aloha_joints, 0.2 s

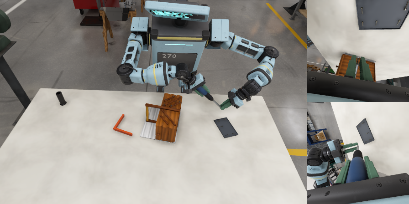R joints 101 12 -79 104 82 -56 89, 411 154 1023, -1 71 -71, 0 -71 -71, 34. L joints 70 74 -59 113 109 -64 118, 411 283 909, 1 -60 -80, 100 1 0, 11. Torso joints 442. Base. Camera 1283 -98 1823, -70 -4 -71, -5 100 0
[1.219, 1.298, -1.029, 1.974, 1.896, -1.120, 2.051, 0.10, 1.757, 0.216, -1.371, 1.808, 1.424, -0.982, 1.551, 0.31, 0.442, 0.000, 0.000, 0.000]

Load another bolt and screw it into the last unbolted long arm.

[1.221, 1.306, -1.023, 1.965, 1.912, -1.135, 2.030, 0.10, 1.758, 0.219, -1.368, 1.812, 1.427, -0.982, 1.550, 0.01, 0.442, 0.000, 0.000, 0.000]
